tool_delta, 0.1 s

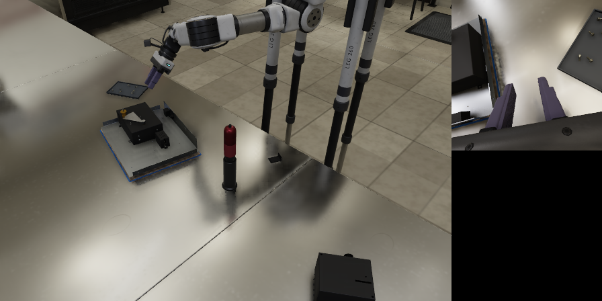R -299 769 1324, -54 77 -35, -44 10 89, 32. Base. Camera 856, 0 64 77, 100 0 0

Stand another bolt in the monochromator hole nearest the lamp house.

R497541515508514489500 B500500500
